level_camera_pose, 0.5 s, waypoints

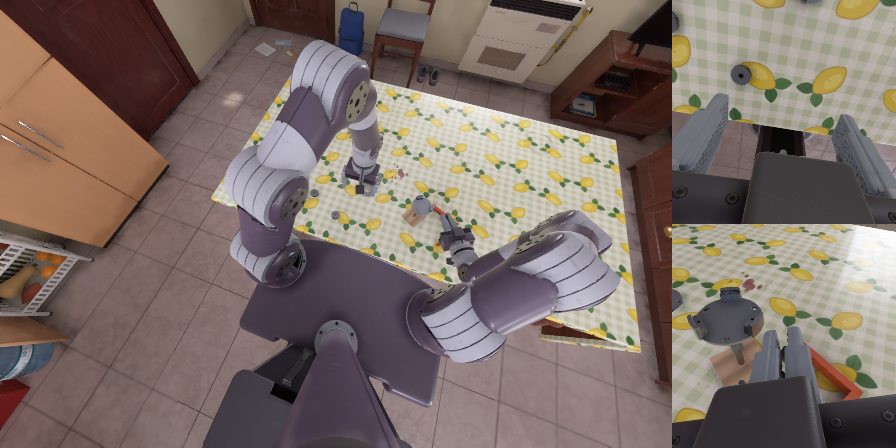R 399 751 325, -6 30 95, 97 -20 12, 8. L 80 674 407, 0 100 0, 94 0 -34, 94. Base. Camera 880, 0 93 37, 100 0 0
R600688331494530595597480512008 L520668352500600500594500466094 B500500500

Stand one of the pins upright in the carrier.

R586683336448500586586500552000 L520669352
